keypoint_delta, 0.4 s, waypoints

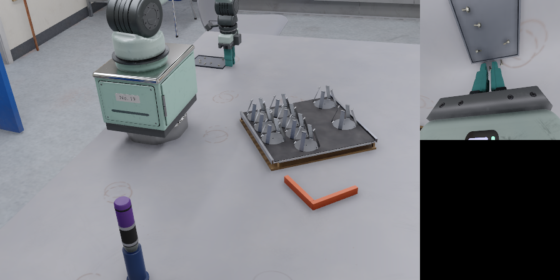R 19 795 1851, 0 100 0, 40 0 91, 11. Camera 812, -4 52 85, 100 7 0

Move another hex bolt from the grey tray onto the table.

R488482506506501486496501516
